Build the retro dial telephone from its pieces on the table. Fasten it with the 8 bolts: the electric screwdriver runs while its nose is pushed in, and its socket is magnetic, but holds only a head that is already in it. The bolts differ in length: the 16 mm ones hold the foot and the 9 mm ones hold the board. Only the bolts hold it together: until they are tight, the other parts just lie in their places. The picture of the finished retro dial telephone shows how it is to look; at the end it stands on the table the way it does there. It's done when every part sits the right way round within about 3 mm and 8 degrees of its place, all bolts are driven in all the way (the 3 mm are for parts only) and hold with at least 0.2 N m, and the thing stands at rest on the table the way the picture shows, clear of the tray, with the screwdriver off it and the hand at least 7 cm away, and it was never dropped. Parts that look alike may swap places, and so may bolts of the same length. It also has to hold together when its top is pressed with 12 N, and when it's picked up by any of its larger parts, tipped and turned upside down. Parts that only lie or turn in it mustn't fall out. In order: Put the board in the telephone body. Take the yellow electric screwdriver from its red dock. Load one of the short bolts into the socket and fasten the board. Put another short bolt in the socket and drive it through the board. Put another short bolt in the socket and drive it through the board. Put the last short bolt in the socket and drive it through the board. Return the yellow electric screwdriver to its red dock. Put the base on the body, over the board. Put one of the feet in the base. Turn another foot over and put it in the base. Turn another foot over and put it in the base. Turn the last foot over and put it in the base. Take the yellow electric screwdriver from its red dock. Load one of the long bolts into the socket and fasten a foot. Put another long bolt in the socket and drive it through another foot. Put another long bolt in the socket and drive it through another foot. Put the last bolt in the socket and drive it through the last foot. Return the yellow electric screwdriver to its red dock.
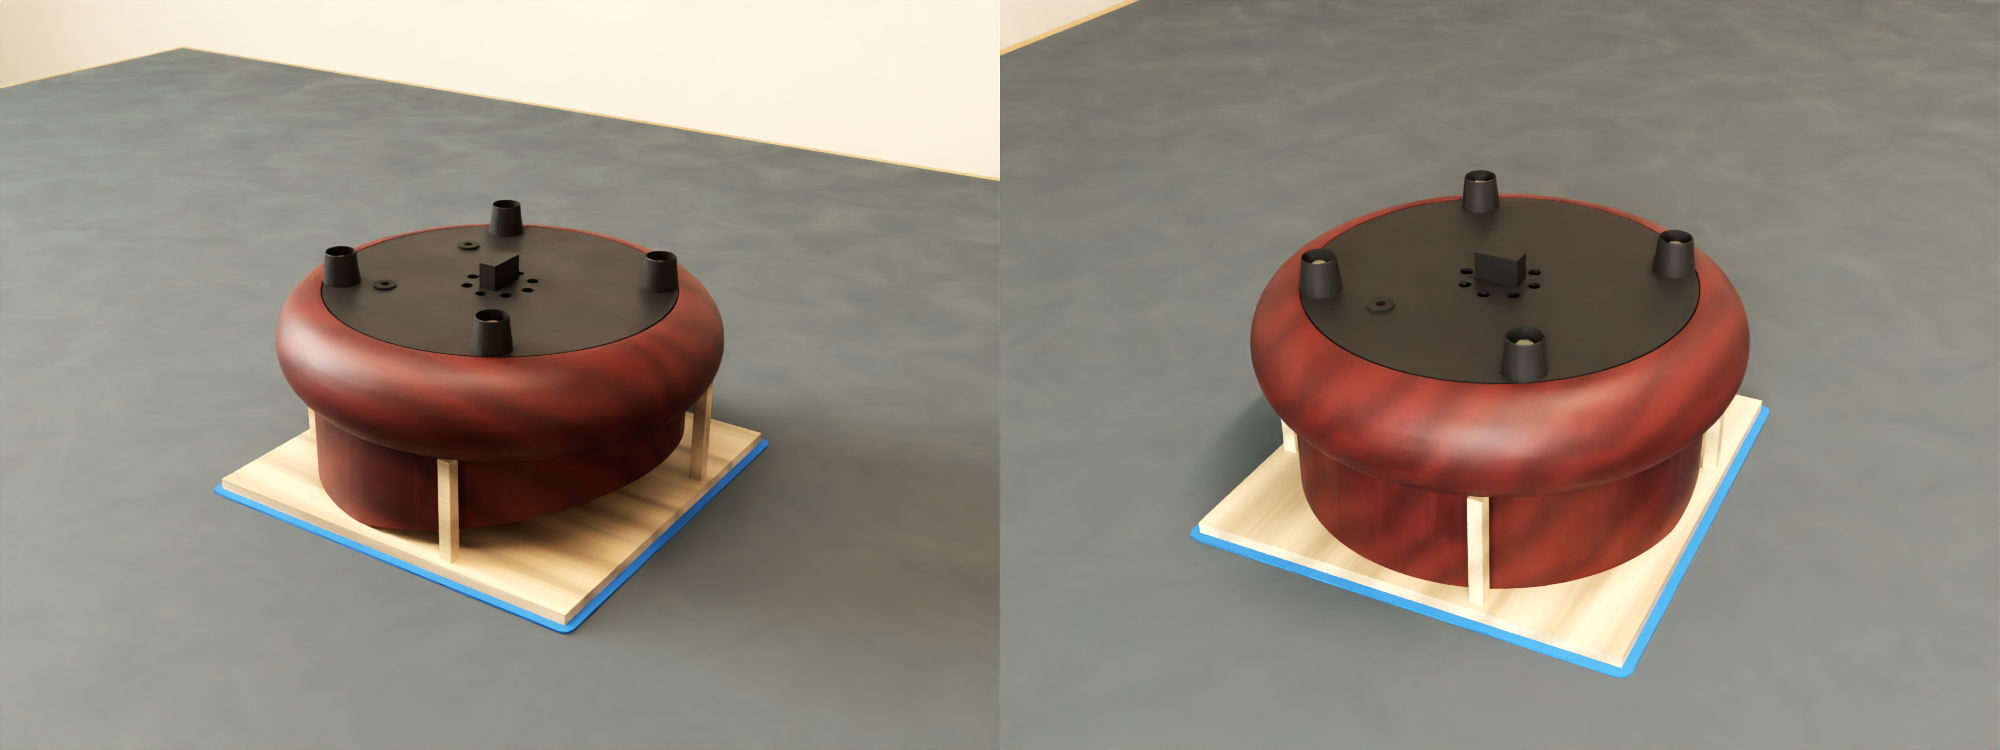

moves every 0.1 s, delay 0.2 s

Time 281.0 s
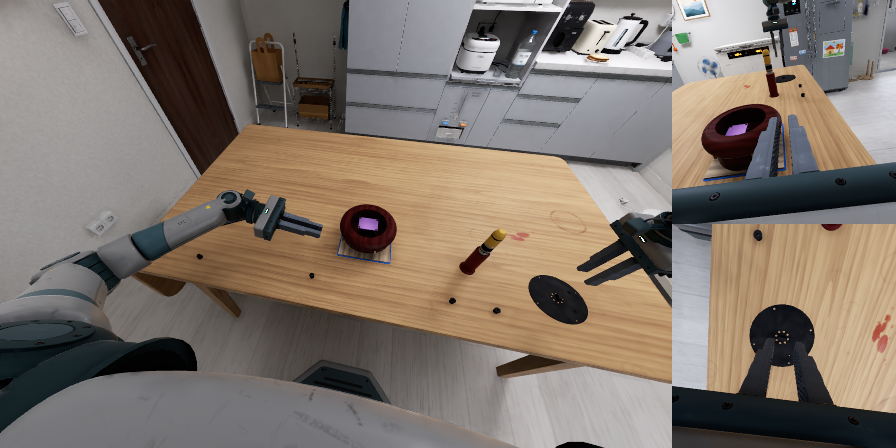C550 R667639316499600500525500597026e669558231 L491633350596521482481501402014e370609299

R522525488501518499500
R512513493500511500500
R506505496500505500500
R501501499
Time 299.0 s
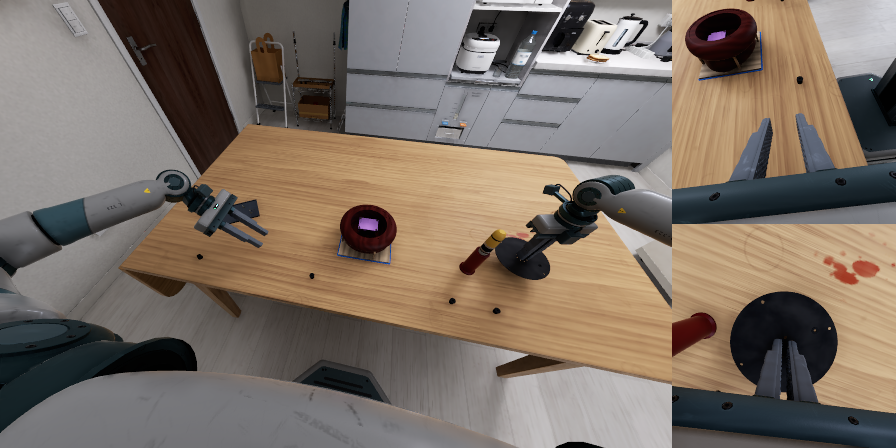C550 R644652346500600500600500507007e660565267 L440646350566574488481501402034e348576288

R458483549500482500500 L425519497506500530505
R457483549501482500500 L424518497506500530500
R457483549501482500500 L425518497506500530500
R457483548501481500500 L428516498506500529497
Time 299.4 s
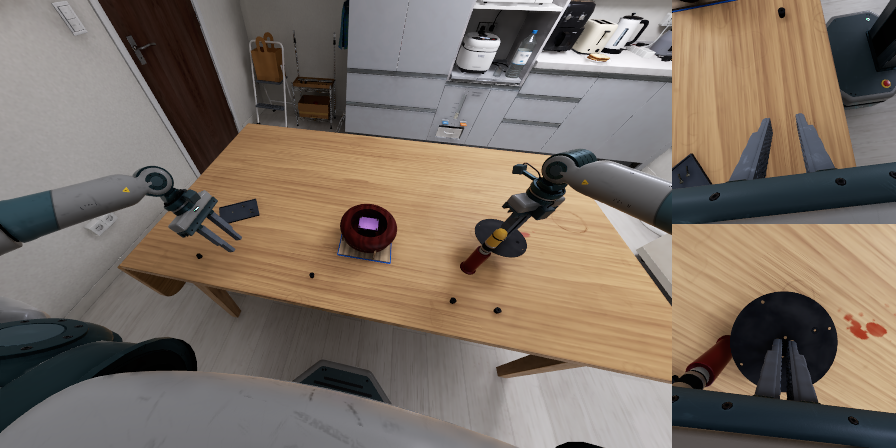C550 R631647362500600500596500528007e652564283 L416652349539592493481501402040e345568283

R457483547501481500500 L435514499505500526500
R456483545501482500500 L449511499504500521500
R453485537501482500500 L465507498503500514500
R448488524501482500500 L481503498502500508500
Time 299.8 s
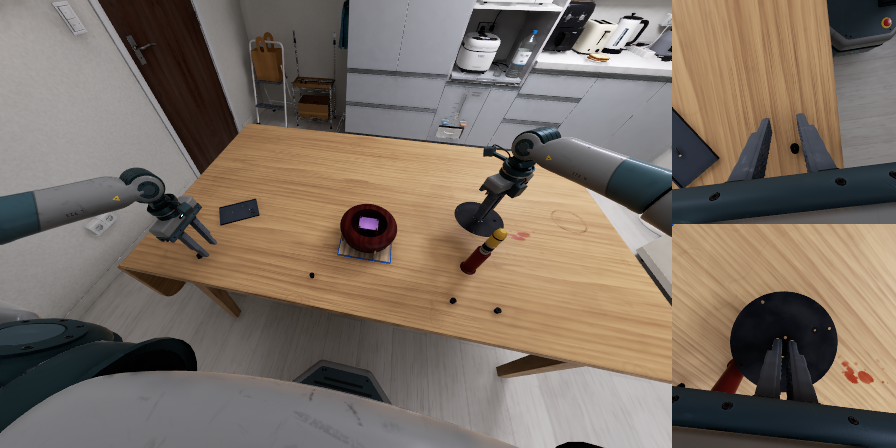C550 R617642377500600500588500547007e640563298 L394657348510599498481500402036e344564281

R443490510501481500500
R439493498500481500500e479496519
R437495490500481500500
R435496487500482500500
